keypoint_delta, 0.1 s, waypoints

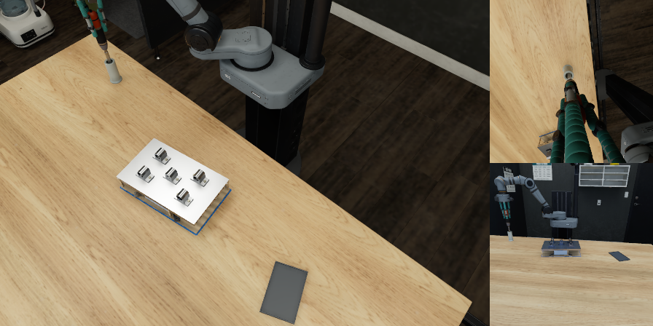R -509 844 1138, 1 100 -2, 21 2 98, 33. Base. Camera 1080, 0 83 56, 100 0 0

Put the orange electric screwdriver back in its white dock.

R501530498505501534491500470 B500500500
